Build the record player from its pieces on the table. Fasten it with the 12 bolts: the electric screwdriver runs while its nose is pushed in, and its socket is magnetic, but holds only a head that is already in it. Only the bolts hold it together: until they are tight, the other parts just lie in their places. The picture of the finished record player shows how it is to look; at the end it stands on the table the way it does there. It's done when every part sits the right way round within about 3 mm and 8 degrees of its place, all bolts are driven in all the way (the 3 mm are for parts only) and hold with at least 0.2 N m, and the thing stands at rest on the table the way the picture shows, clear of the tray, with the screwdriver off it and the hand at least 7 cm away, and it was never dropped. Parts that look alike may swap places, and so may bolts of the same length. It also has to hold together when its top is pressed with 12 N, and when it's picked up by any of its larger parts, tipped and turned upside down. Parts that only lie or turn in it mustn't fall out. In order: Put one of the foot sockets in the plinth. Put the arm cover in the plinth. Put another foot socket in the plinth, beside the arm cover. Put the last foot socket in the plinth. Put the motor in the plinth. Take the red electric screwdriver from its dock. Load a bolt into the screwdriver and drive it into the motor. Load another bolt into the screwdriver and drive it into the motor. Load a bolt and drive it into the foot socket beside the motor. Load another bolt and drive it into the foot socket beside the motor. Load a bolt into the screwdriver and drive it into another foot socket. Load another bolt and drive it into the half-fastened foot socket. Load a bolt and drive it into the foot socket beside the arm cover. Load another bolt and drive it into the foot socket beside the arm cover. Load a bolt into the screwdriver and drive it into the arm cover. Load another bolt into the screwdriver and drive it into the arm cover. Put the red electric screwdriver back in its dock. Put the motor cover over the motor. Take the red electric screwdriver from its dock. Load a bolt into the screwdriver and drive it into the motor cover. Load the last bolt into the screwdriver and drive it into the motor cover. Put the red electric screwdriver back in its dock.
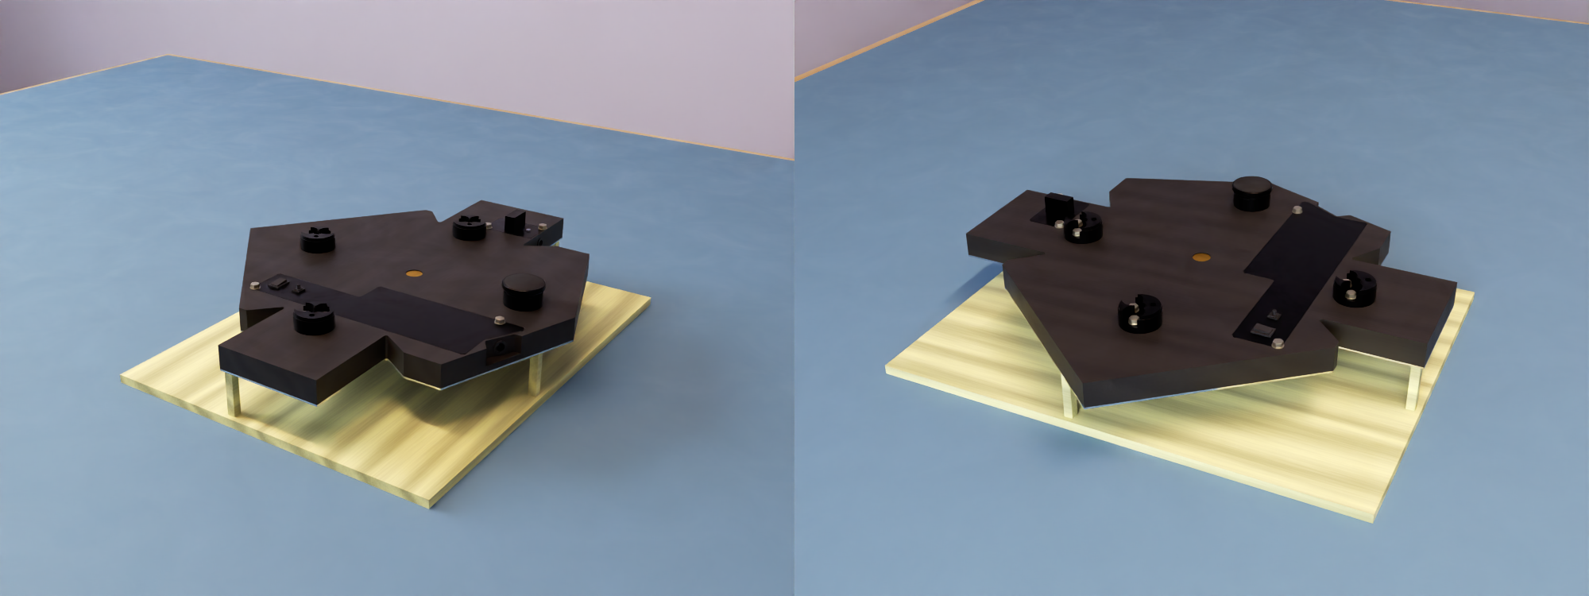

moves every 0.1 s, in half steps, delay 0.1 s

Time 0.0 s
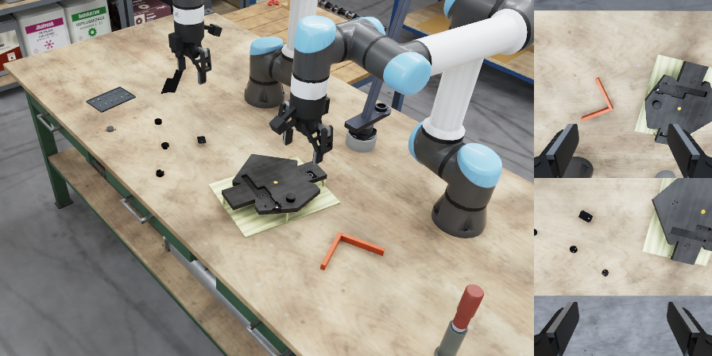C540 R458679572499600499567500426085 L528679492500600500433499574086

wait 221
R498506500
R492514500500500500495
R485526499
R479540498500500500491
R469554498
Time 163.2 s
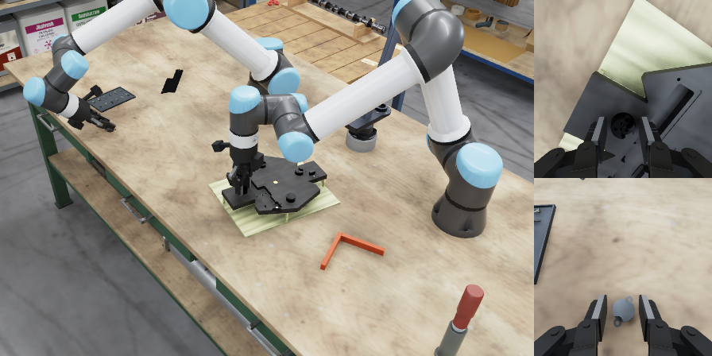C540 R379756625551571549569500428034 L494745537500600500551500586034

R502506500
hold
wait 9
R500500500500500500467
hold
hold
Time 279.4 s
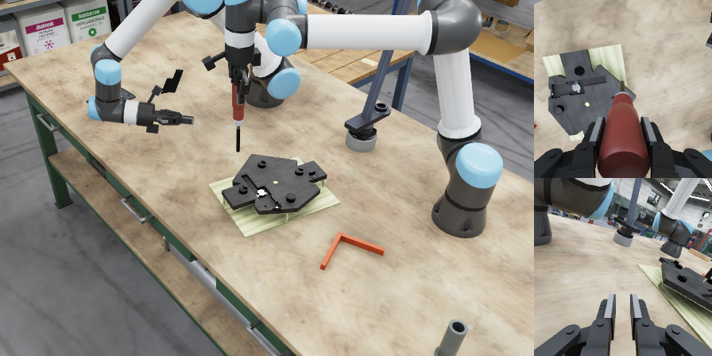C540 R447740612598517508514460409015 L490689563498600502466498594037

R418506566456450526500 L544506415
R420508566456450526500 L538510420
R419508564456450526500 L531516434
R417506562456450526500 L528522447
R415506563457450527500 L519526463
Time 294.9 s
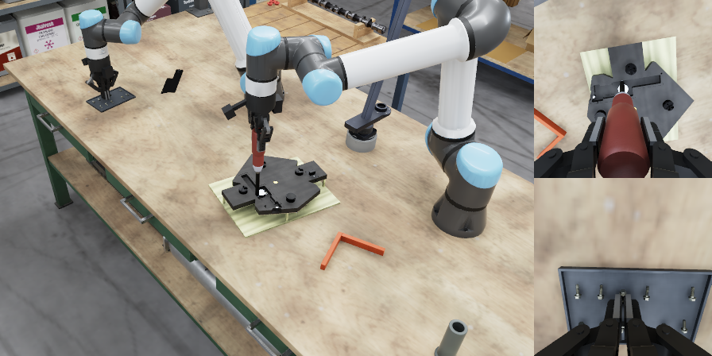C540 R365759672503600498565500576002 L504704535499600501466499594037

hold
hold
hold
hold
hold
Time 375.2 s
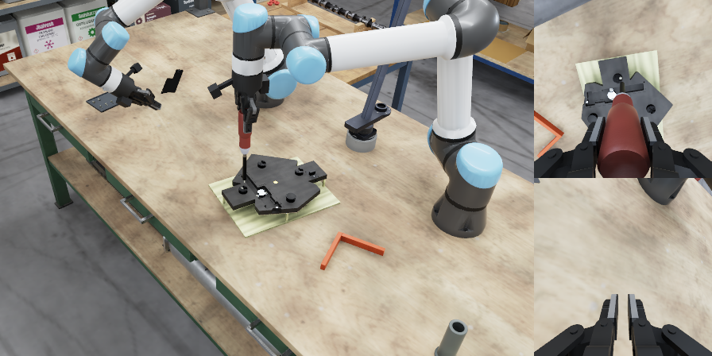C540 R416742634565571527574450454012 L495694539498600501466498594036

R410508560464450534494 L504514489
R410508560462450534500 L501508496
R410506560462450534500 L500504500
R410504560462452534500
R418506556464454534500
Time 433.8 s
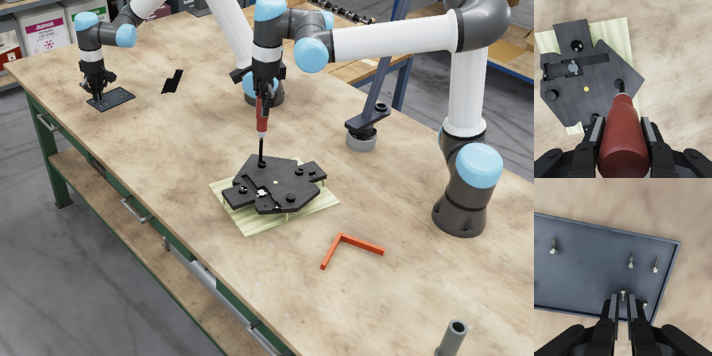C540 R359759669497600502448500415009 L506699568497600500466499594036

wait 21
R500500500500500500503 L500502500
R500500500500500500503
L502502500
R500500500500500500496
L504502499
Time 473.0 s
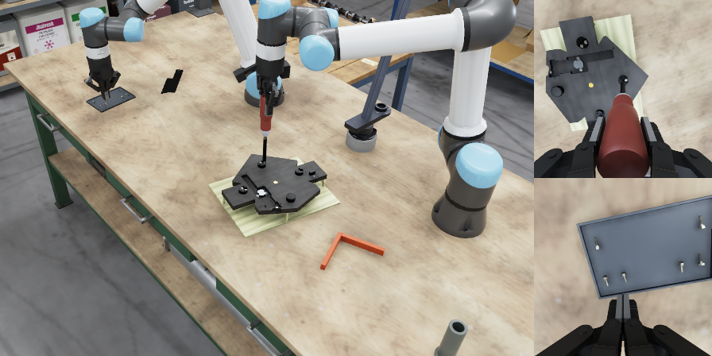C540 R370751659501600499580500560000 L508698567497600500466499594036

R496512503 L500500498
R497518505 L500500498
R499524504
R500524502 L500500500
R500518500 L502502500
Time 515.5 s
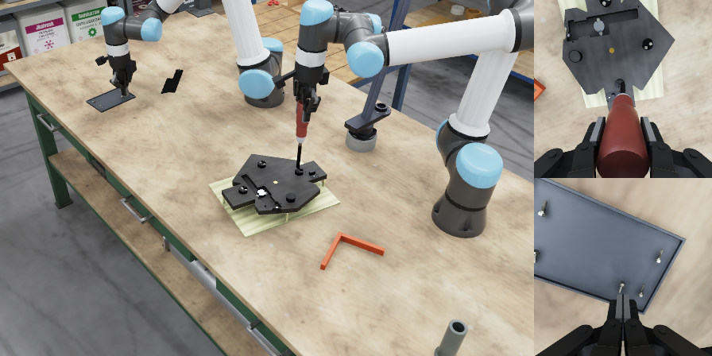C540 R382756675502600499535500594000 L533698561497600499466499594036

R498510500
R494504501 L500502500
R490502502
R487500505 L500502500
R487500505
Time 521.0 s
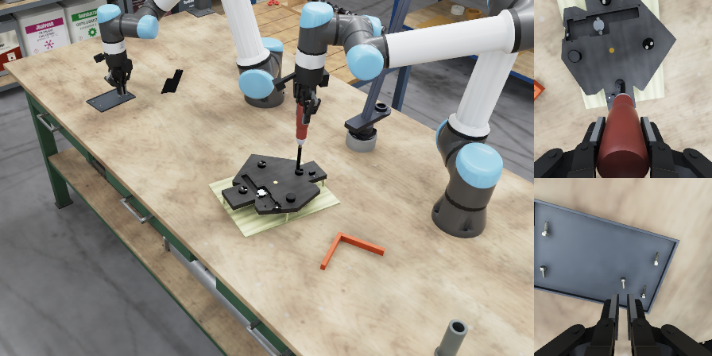C540 R380754675503600499544500590009 L534700561497600499466500594036

R498516502
R498512502
R498506502
R500504502
R500502500
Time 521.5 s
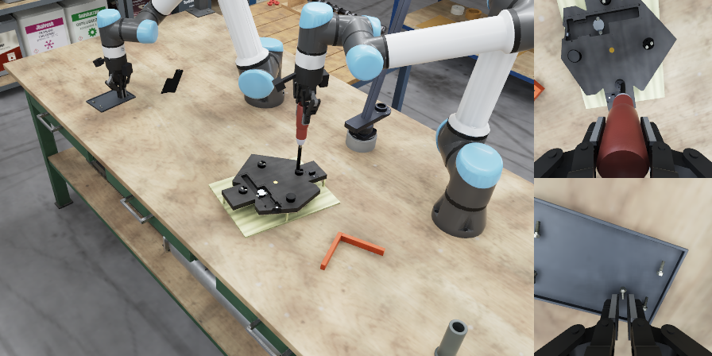C540 R379758675503600499541500591009 L534700561497600499466500594036

hold
hold
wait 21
R500500500500498500503
R500500500500500500503 L500502500
L500504500
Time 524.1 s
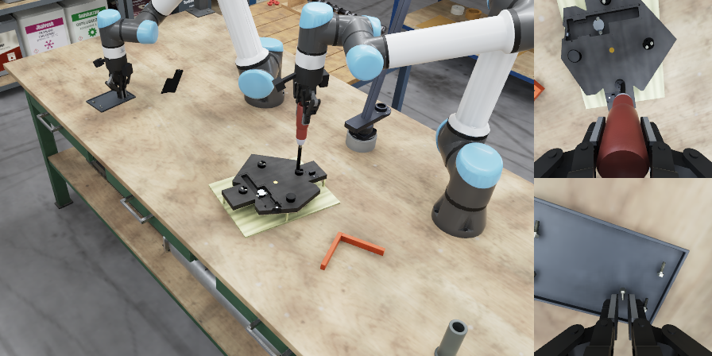C540 R379758675503600499541500591012 L534700561497600499466500594036

R500500500500502500496 L500506500
L500508500
L500510500
R498500502 L500510500
R496500503
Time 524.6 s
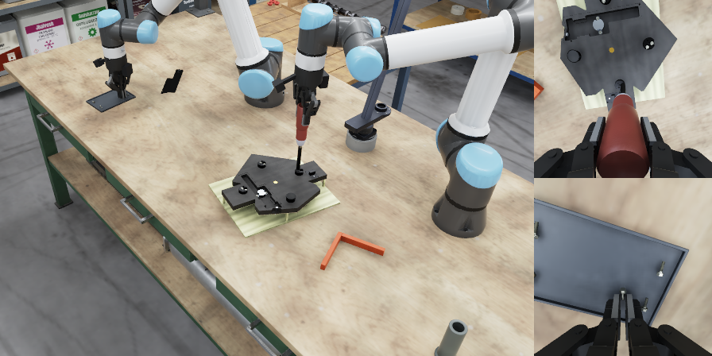C540 R379758675503600499542500591005 L534701561497600499466500594036

L500508500
R498500500
hold
hold
hold
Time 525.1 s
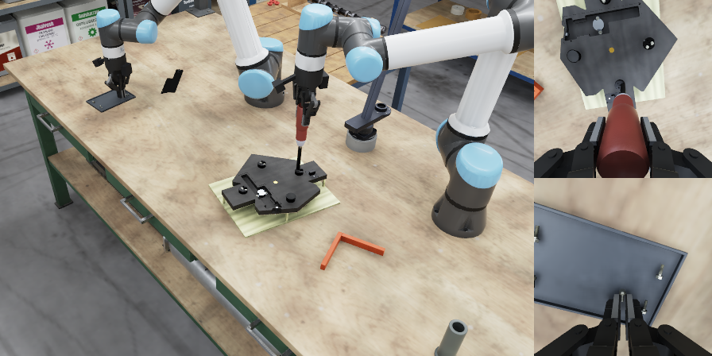C540 R379758676503600499542500591005 L534701561497600499466500594036

hold
hold
hold
hold
hold
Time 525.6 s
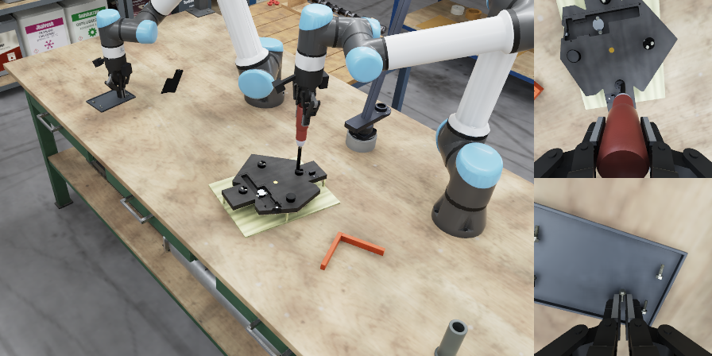C540 R379758676503600499542500591005 L534701561497600499466500594036

hold
hold
hold
hold
hold
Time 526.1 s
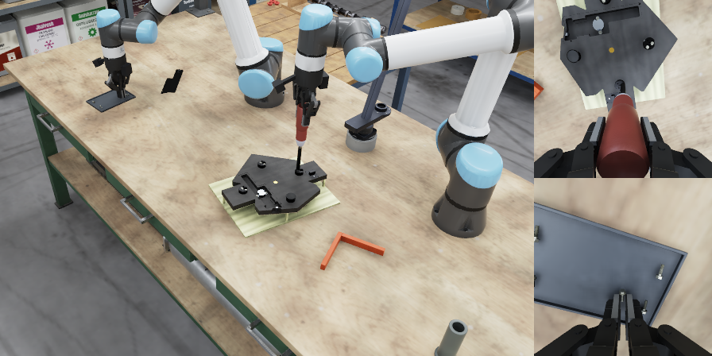C540 R379758676503600499542500591005 L534701561497600499466500594036

hold
hold
hold
R500502500 L500506500
hold
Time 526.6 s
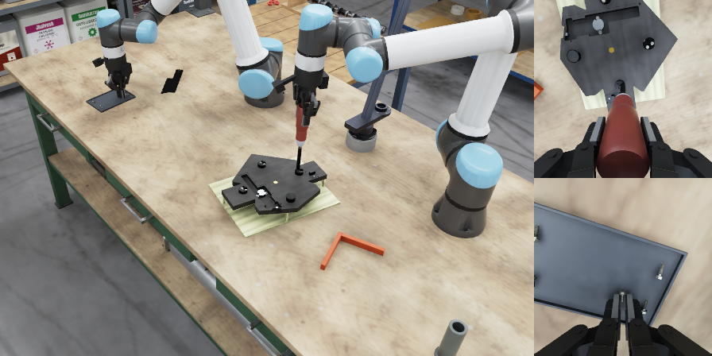C540 R379758676503600499542500591005 L534701561497600499466500594036

L500508500
hold
hold
hold
hold
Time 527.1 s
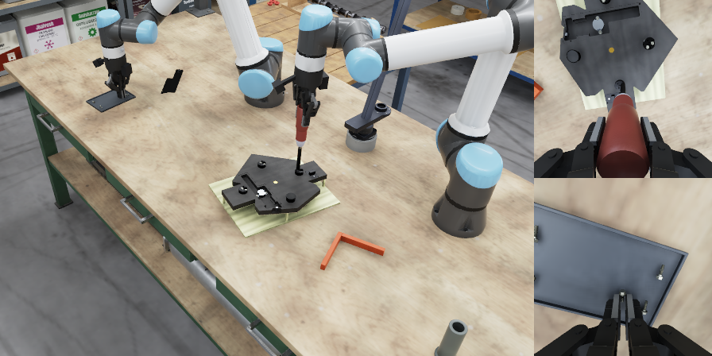C540 R379759676503600499542500591005 L534701561497600499466500594036

hold
hold
L500508502
L502508502
hold
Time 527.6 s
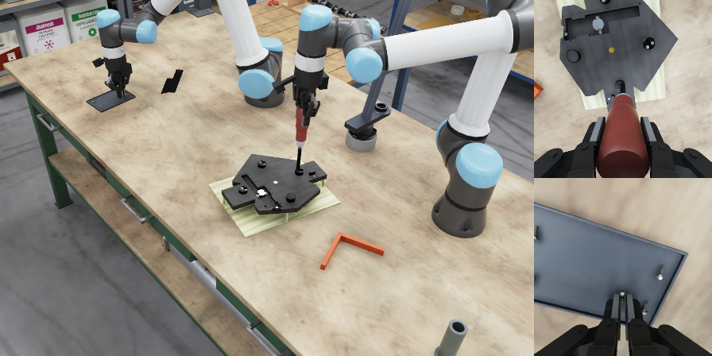C540 R379759676503600499542500591005 L534702561497600499466500594036

hold
hold
hold
L500506498
L500508498
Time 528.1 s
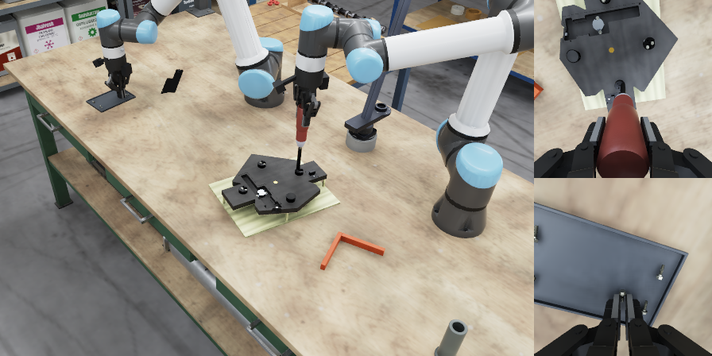C540 R379759676503600499542500591005 L534702561497600499466500594036

hold
hold
hold
hold
hold
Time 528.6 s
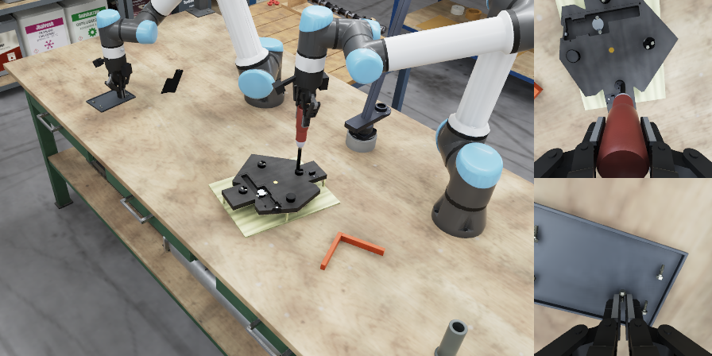C540 R379759676503600499542500591005 L534702561497600500466499594036

hold
hold
hold
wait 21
R500500500500500500495
hold
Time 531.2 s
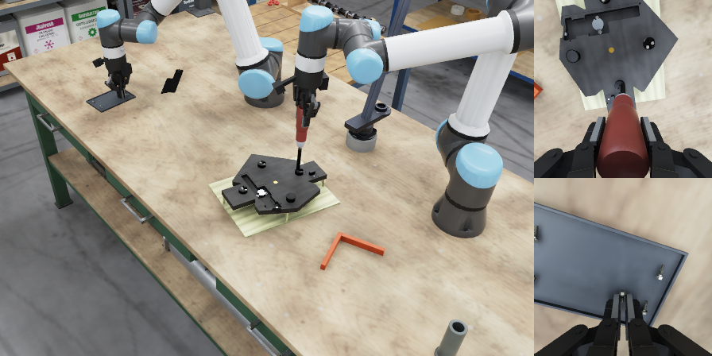C540 R379759676503600499542500591005 L534702561497600500466499594036

hold
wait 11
R500502500
R500504500500500500507
hold
R502502500
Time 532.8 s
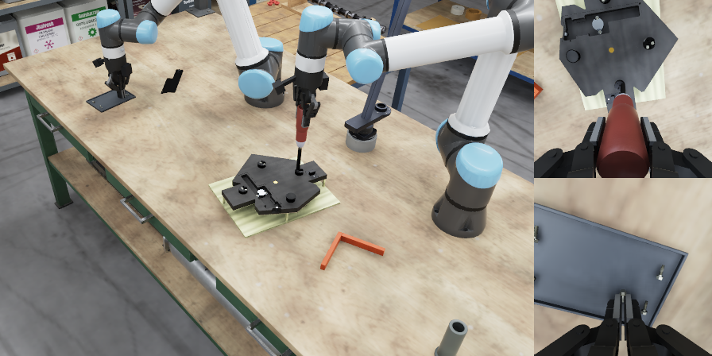C540 R379759676503600499542500591003 L534702561497600500466499594036

hold
R500502500500500500490
R500502500
hold
hold
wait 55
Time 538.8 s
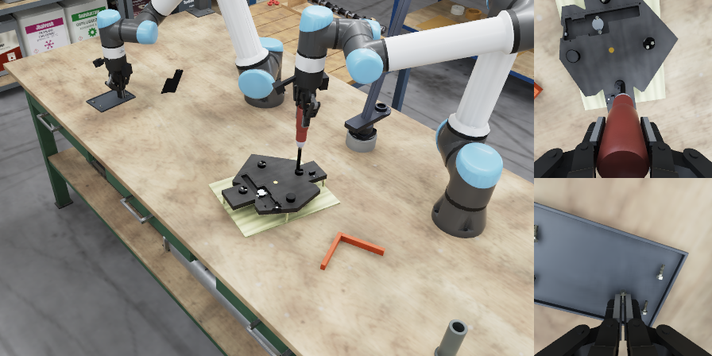C540 R379759676503600499542500591002 L534702561497600500466499594036

hold
hold
R500500500 L500502500
R500496500 L500496500
R502484498 L500484500
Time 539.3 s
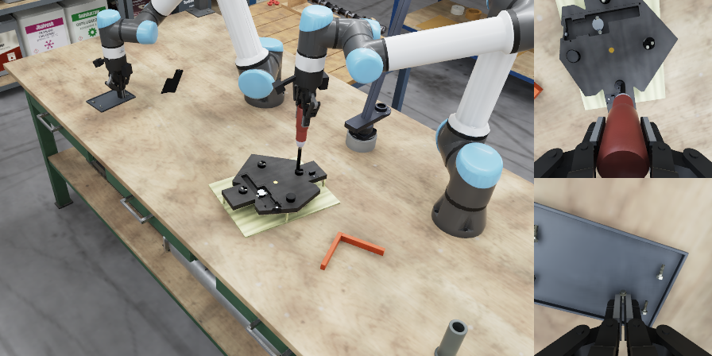C540 R379759676503600499542500591002 L534701561497600500466499594036

R504470497504502499500 L498470500
R512462489509510496500 L491452504
R525462481515518493500 L478444511
R540464467525526491500 L459446521
R554470454532536487500 L443452530
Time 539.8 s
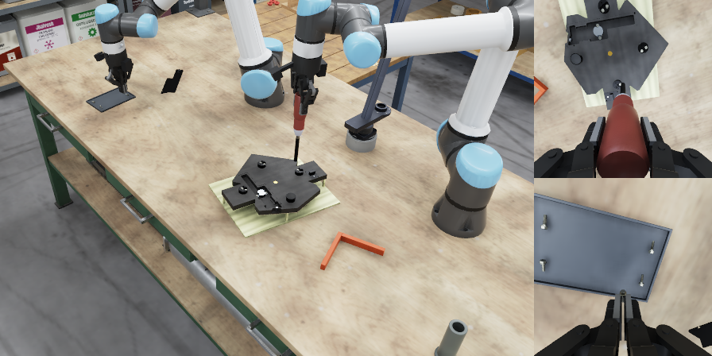C540 R383750673506600507550491586002 L530691562497600499466500594036

R564478444539544484500 L428464538
R573488438545550480500 L415476544
R579494437549552480500 L409486546
R582494434549554480500 L406488546
R580492434547554480500 L407490546
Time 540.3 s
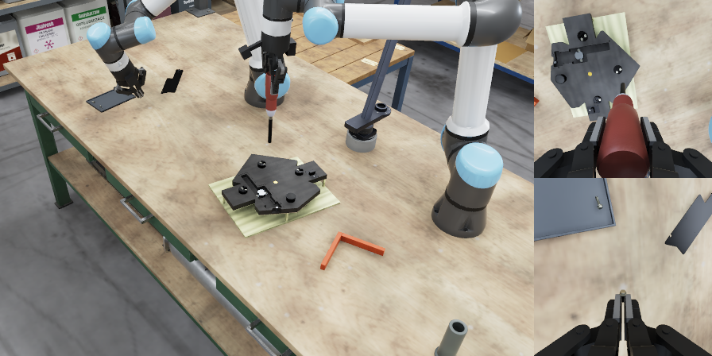C540 R402746657530589536576456547002 L509684574498600499466500594036

R580494434546556478500 L407490546
R582494434548556478500 L409490546
R583492429548556478500 L412492547
R583490427548556478500 L423498541
R581490428546556478500 L440506533
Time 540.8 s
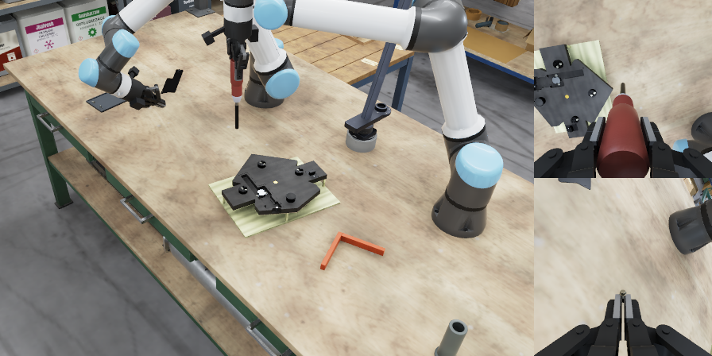C540 R424744638564562546575436483002 L485682586498600499466500594036

R581490428548558478500 L456510524
R579492428549558480500 L472512514
R579492428547558480500 L485510507
R582490425547558480500 L495510503
R582488425547558480500
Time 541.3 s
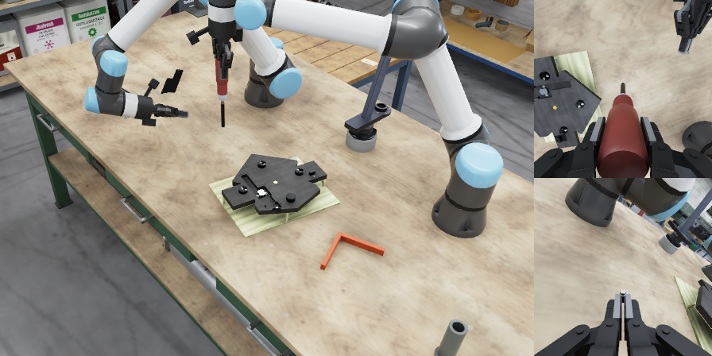C540 R445741619591532526540447425002 L476685591497600499466500594036

R581492426547558480500 L502500500
R577494427545556482500
R573494430545556482500
R563496440540550486500
R553500450532542487500
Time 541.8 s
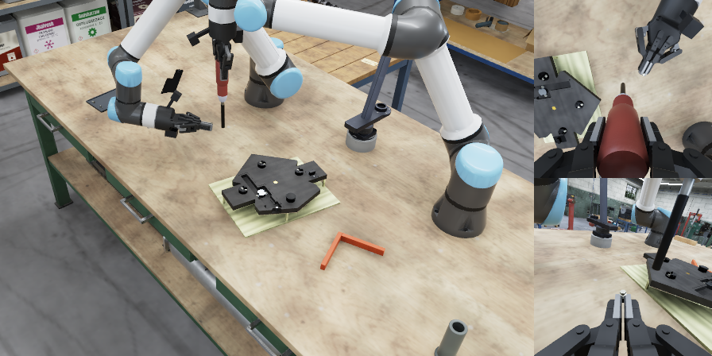C540 R466739600599512488490483402002 L476686591497600499466499594036

R537500462525530491500
R525498474517522494500
R514498487510514498500
hold
hold
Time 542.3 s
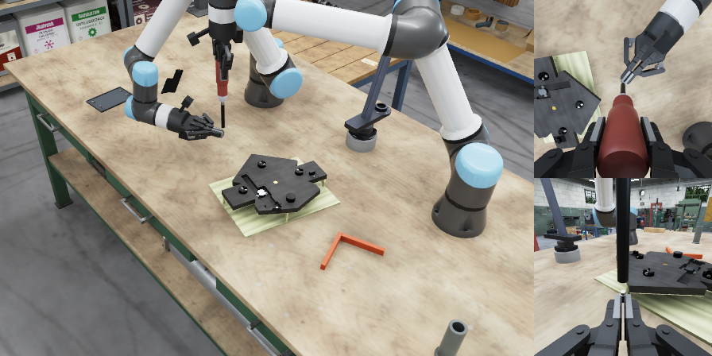C540 R474739592595509469469500405002 L476686591497600499466500594036

hold
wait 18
L498504500
L498508500
R500498498 L500510498
L500506498
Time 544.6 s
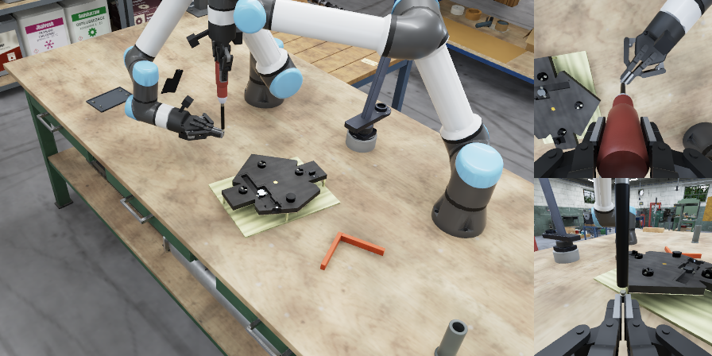C540 R474739592595510469469500405002 L476687591497600499466500594036

R500500500 L500504500
L500504500
L500504500
L500504500
L500506500
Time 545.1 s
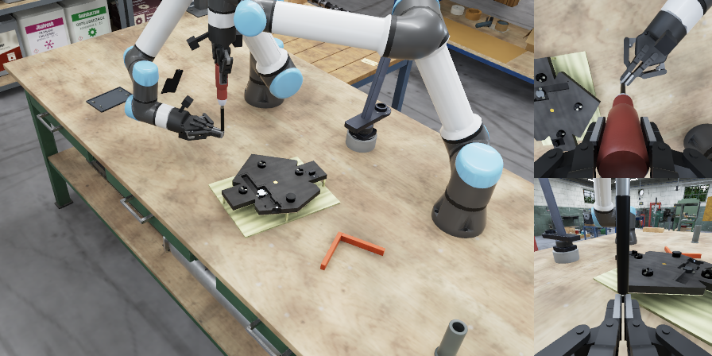C540 R474739592595510469469500405002 L476689591497600499466499594036

L500508500
L500510500
L500512500
hold
hold
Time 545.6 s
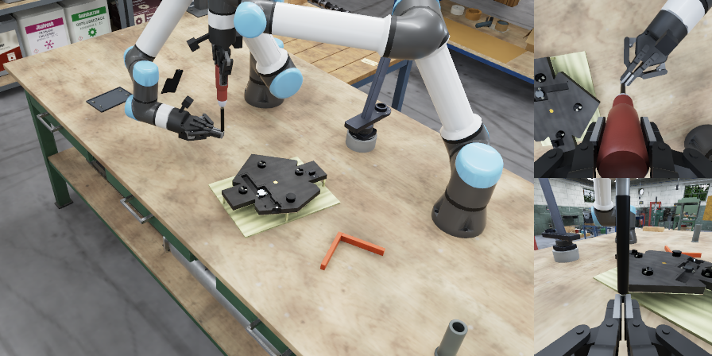C540 R474739592595510469469500405002 L476690591497600499466500594036

L500502502
L502496500
hold
L502500500
hold
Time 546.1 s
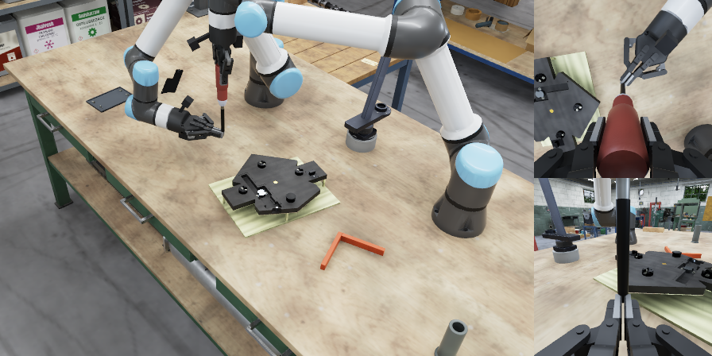C540 R474739592595510469469500405002 L476689591497600499466499594036

hold
hold
hold
R500498500500500498500 L500500500
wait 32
R498500500500500500514
R498500500500500500509
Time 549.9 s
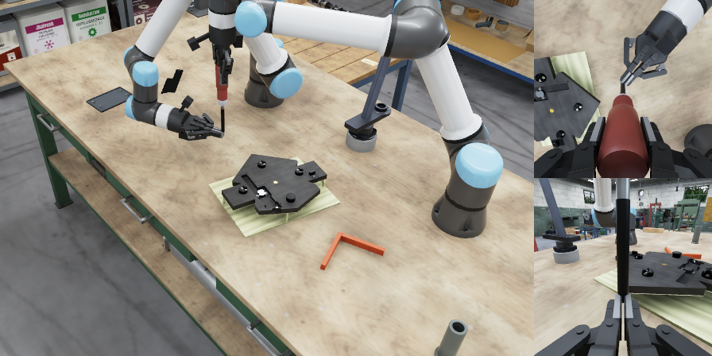C540 R474739592595509469469500405003 L476689591497600499466499594036

hold
hold
hold
R496500503 L502494500
R493500504 L506492499
R481498508500500502500 L517492492
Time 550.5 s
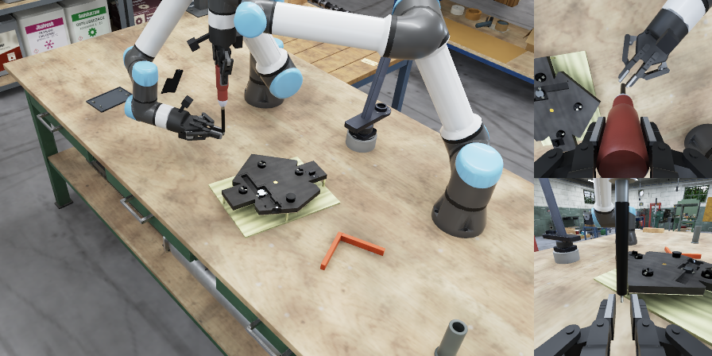C540 R473739592595509469469500405015 L476689591497600499466500594036

R470498514501498506500 L531492483
R454498522502498512500 L550494475
R441502531501496516500 L567496468
R429504539503494522500 L582500462
R420504545503494526500 L589502459
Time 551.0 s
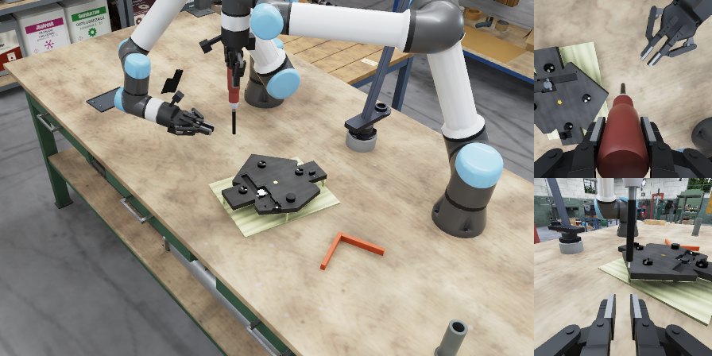C540 R463738597594517471470499404015 L487688585497600500466499594036

R415504551502494530500 L594502454
R413506555503492532495 L596502449
R413506553505490534500 L596502449
R412506549505490534500 L594504450
R413506551503492534500 L592504450
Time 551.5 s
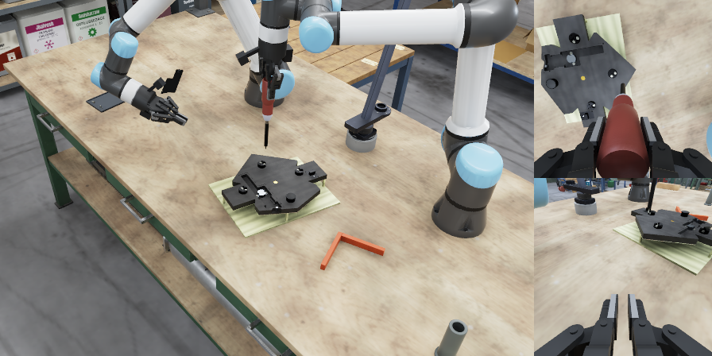C540 R441740611587543477477495403010 L512690573496600500466499594036

R410506556503492536500 L586506453
R410504556505492536500 L574512462
R411504553505490534500 L557518470
R409504554503490534500 L541520479
R409504552503492536503 L526518486498500500500
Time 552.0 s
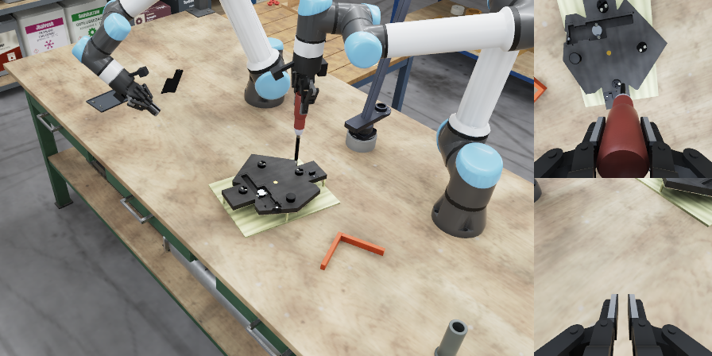C540 R417741626572568484486492401010 L533693561497600500466499594036

R409504552505492536503 L513516493
R409506552505492536494 L504514497
R411506551505492534500
R407506552503492536500 L498500500
R409506552503492536500
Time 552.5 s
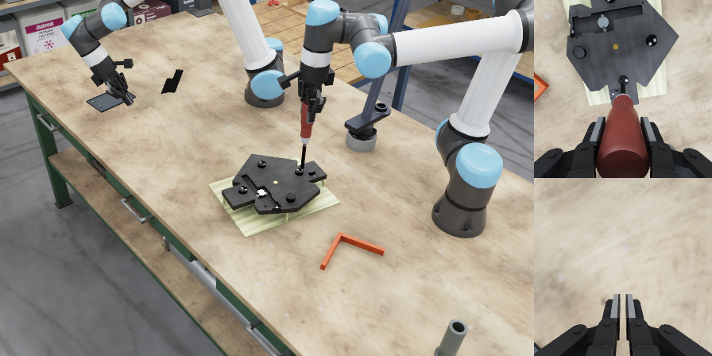C540 R392742640548587491495493400006 L537698559496600499466500594036

R409508554503492536500
R411506551505492534500
R408506550505492534500
R414508547505492534500
R424512545503492532500
